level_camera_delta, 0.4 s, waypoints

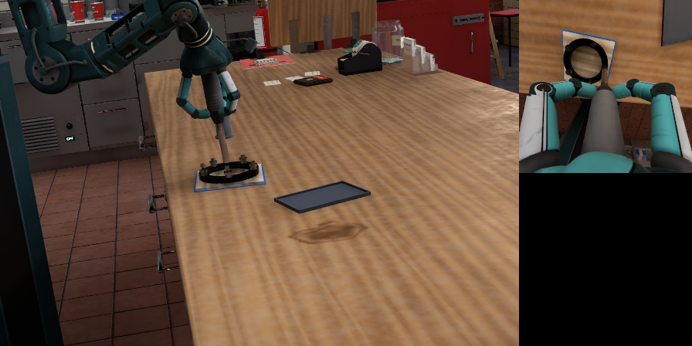R -113 290 1491, 8 99 8, -29 9 -95, 25, tips 0 -23 136, 17 10 136, -17 10 136. Base. Camera 1194, -3 27 96, 99 11 0

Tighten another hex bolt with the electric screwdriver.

R500503500500499501485t500514490i479489483m519495487 B500500500
